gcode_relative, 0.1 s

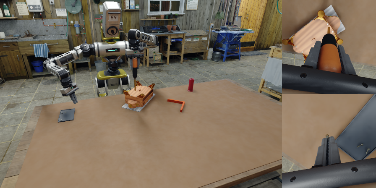R 444 -331 827, 8 23 -97, 75 -66 -9, 2. L 528 83 1061, 0 0 -100, 0 -100 0, 33. Base. Camera 1610 -195 1407, -86 25 -44, 29 96 0

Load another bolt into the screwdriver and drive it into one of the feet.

T1 G91 G1 X-3.4 Y22.1 Z4.7 A5.6 B-2.9 C2.2 S0.0
T2 G91 G1 X-11.7 Y-11.9 Z3.1 A0.0 B0.0 C0.0 S0.4
